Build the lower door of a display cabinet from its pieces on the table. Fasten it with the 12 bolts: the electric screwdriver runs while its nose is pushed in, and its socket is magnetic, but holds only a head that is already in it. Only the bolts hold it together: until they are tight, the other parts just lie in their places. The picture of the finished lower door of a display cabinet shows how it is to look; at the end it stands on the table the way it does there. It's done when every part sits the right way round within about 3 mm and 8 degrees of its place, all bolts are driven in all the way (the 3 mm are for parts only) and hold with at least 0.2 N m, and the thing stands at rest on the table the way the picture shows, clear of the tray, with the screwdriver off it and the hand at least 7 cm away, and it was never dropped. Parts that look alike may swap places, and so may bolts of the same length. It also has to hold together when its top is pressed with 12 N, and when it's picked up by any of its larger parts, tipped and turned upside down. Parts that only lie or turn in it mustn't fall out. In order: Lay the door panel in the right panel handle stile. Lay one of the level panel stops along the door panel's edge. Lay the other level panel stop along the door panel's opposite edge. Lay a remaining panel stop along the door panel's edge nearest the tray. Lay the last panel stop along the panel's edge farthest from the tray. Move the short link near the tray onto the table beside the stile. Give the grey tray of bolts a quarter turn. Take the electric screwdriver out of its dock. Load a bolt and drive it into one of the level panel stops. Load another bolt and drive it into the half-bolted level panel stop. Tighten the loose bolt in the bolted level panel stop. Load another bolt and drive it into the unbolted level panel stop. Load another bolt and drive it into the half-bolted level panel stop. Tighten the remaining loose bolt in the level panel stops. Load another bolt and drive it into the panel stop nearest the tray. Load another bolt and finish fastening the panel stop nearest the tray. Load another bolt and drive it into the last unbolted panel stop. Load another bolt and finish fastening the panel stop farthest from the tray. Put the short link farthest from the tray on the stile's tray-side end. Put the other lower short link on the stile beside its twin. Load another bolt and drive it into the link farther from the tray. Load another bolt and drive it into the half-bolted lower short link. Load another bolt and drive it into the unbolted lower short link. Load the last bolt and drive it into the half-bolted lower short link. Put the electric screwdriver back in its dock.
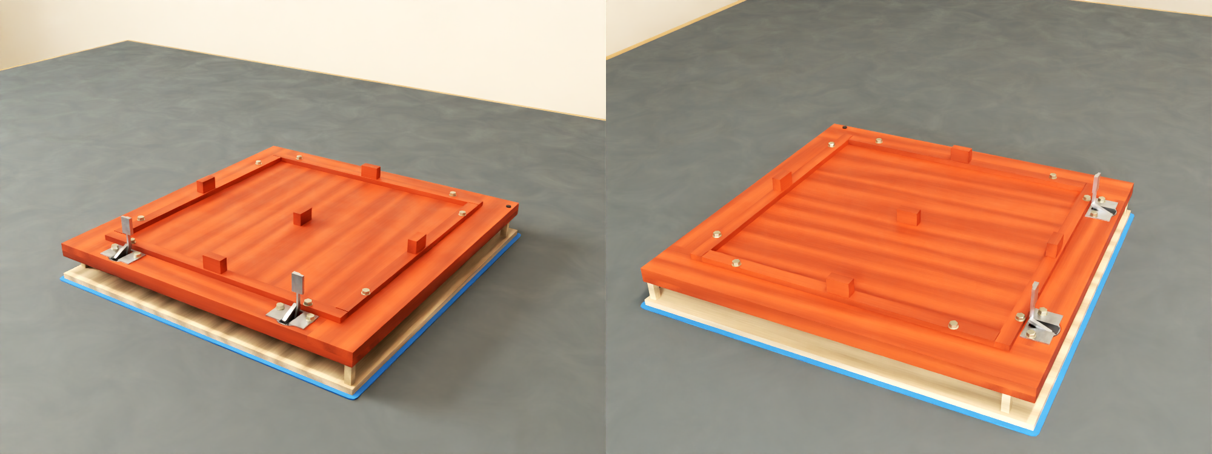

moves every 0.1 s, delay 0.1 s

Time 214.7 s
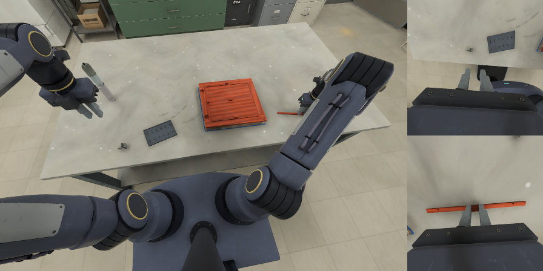C562 R631671368501600501600499494017e590566319 L413605320500600500599500516023e418532243

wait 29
R500490499
R500478499
R499465500
R497457501500501500500
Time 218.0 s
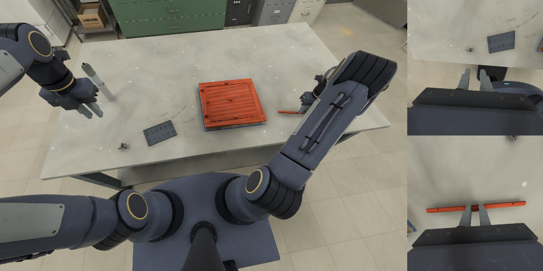C562 R631665368501600501600499494017e588561316 L413605320500600500599500516023e418532243

R492457502500504500500
R486463503499508500500
R478474506499514500500
R469484509500520501500
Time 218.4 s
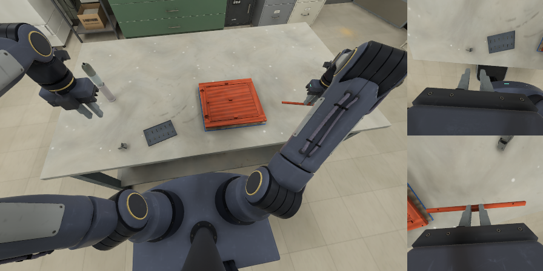C562 R627648369501600501599499485017e583554313 L413605320500600500599500516023e418532243

R463492511500524500500
R459496513500526500500
R457498514500527500500
R457498514500528500500
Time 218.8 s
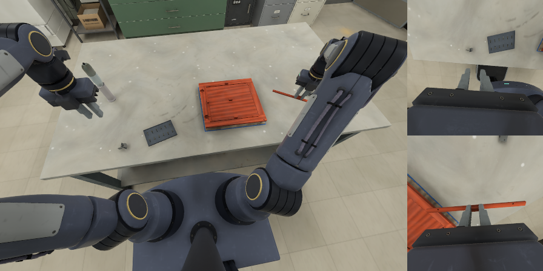C562 R611645375501600501587499451017e573550314 L413605320500600500599500516023e418532243

R457497514500528500500e472497509
R458497514500527501500
R457497514500527501500
R458497514500527500500
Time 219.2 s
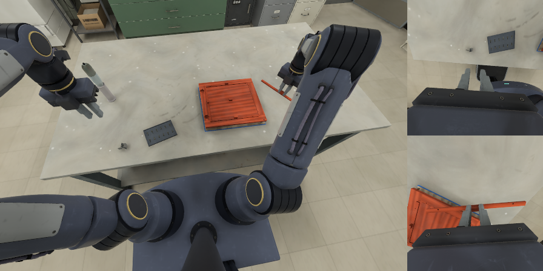C562 R589644382501600500555500417017e562550318 L413606320500600500599500516023e418532243

R459498513500527500500
R460499513500527500500
R467504511500521500500
R479511507500514500500
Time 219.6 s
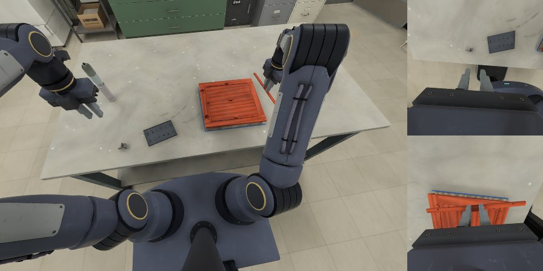C562 R573644387501600499521499402017e551551321 L414606320500600500599500516023e418532243

R489520503500508500500
R496527501501504500500
R498526499
R499520499
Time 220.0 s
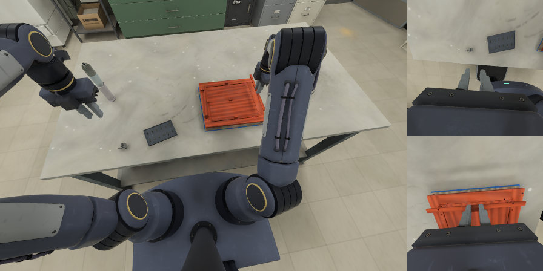C563 R570654389501600499513499401017e549555325 L414606320500600500599500516023e418532243

R499512499
R500504499
hold
hold
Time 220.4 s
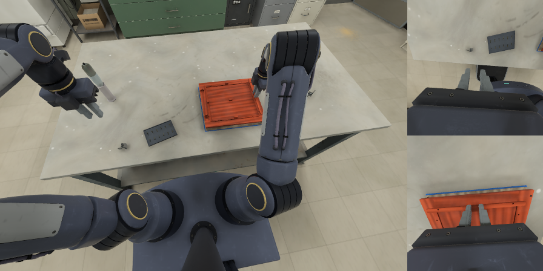C563 R569658388501600500513499401017e549556326 L414606320500600500599500516023e418532243

hold
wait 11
R499504499499500500500
R498510498
R498510498
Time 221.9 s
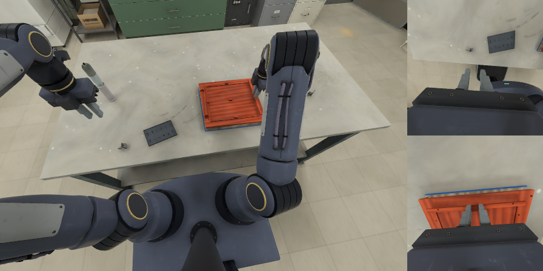C563 R569661388501600498513498401017e549558327 L414606320500600500599500516023e418532243

R498504498
R498500498
R498500499
hold
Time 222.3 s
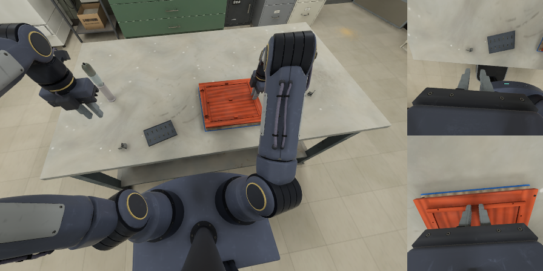C562 R568662388501600499513499401017e548558328 L414606320500600500599500516023e418532243

R499500499
R500500499
R500501499
hold
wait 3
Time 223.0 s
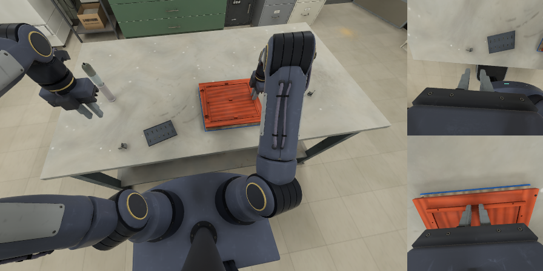C562 R568662388501600499513499401017e548558328 L414606320500600500599500516023e418532243

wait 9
R500500499500500500515
R500500499500500500510
hold
hold
hold
hold
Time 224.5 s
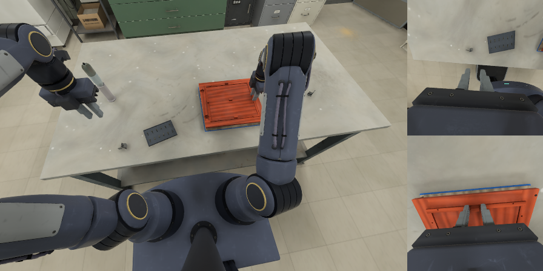C562 R568662388501600499513498401027e548558328 L414606320500600500599500516023e418532243

hold
R501499500
R501497500
R500491499
R500483499
R500479499
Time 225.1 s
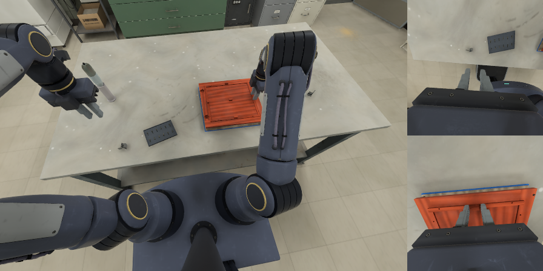C563 R568659388501600499513498401027e548557326 L414606320500600500599500516023e418532243

R500478499
R500482500
R500488500
R500494499
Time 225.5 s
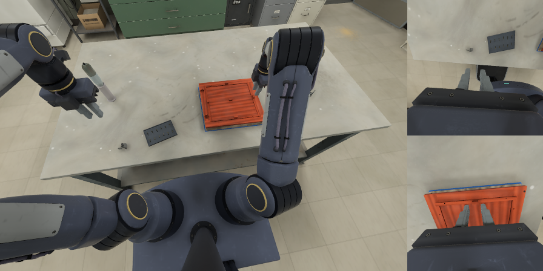C562 R568651388501600499513499401027e548554324 L414606320500600500599500516023e418532243

hold
hold
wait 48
R500498499 L500501499501499500504
R500489499 L498509499501497500500
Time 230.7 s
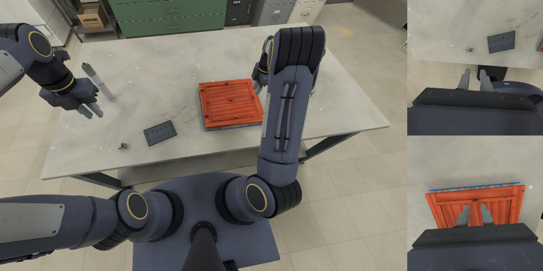C563 R568651388501600499513498401027e548553323 L414606320500600500599500516023e418532243

R500478497500498500500 L496519499500495500513
R498473491500491500500 L493530500500492500500
R496474483500484500500 L492538501500489500522
R495475476500478500500 L491543500500487500500
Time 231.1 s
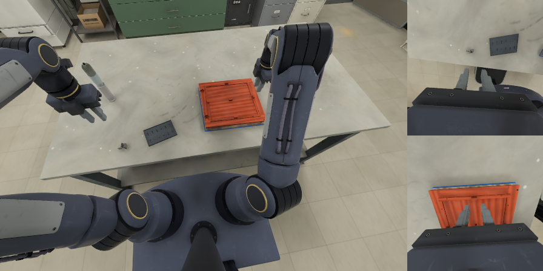C563 R567642386501600499522499402027e549547317 L411616320500600500597500526042e416532247

R495476473500475500500 L491544500501487501507
R494477472500474501500 L492541500501488501500
R494477472500474501500 L493536500500490500503
R494478473500474500500 L494526500500492500500
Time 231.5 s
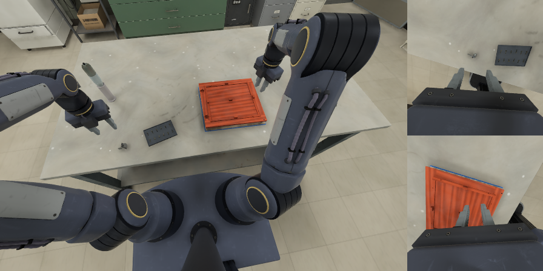C562 R565632374500600500556499417027e554538303 L408635320500600500590500543055e412535255

R493478473500473500500 L496517499501495500500
R494477472499473500500 L499508499
R495477473499475500500
R494478473500475500500
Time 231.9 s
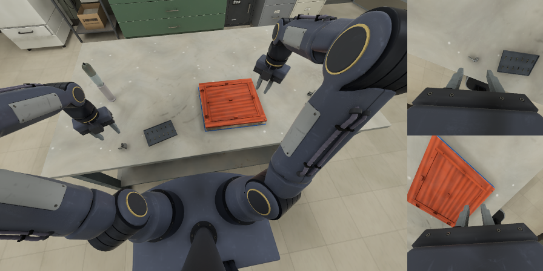C562 R562621362501600500587499450027e561532290 L406641321500600500587500548055e410536257

R494477472500474500500
R494478472500474500500 L500499499
R494479474499474500500
R494479475499475500500 L500499499500499500500
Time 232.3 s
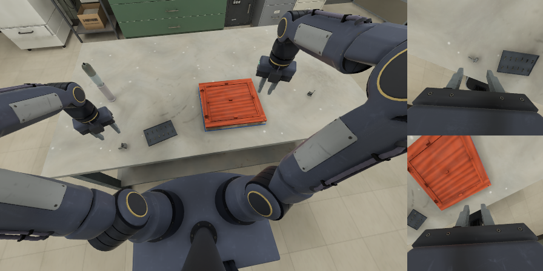C562 R559612350501600501599499488027e569531276 L406641321500600501588500548055e410536257

R495481477500478500500
R496486482500483500500
R498490488499489500500
R499494494499495501500
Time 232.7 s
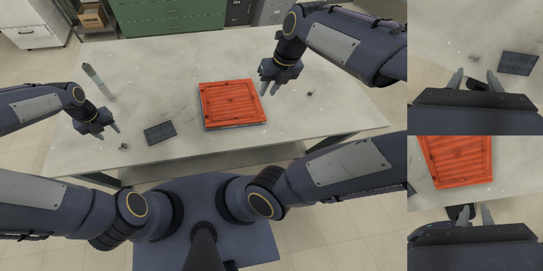C562 R557606344501600501599499513027e574531268 L406641321500600500587500549055e410536258

R500498498
R500500499500500500500
hold
hold
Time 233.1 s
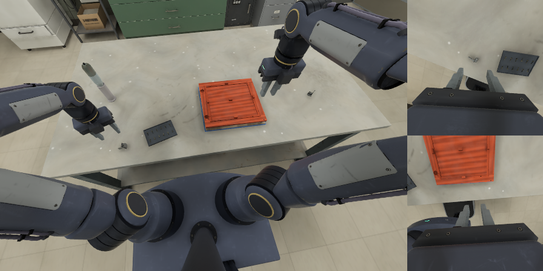C562 R557605343500600501599500516027e575531268 L406641321500600500587500549055e410536257

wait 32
L500500499500500500503
L500503499500494500500
L501508499500487500497
L502513500500480500500e494504507
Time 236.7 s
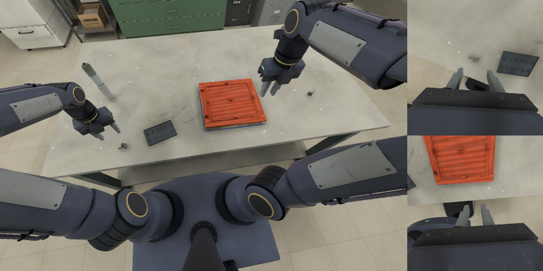C562 R557605343500600501599500516027e575531268 L406642321500600500584500555058e410536259

L502516500500474500491
L502518499500471500500
L503519499500470500500
L502519499500469500500
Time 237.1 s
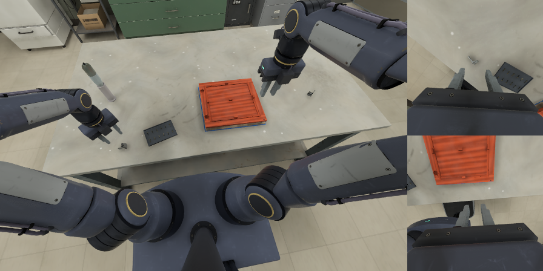C562 R557605343500600501599500516027e575531268 L407651321500600500552500586049e408538264

L502519499500469500496
L502518499501470501500
L501518499501471501500
L501516499500476500500
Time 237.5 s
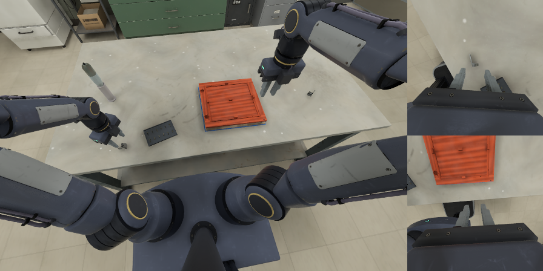C562 R557605343500600501599500516027e575531268 L408658321499600500514500599045e408540270

L501515499500483500500
L501515500500490500500
L500516499500496500503
L500516500
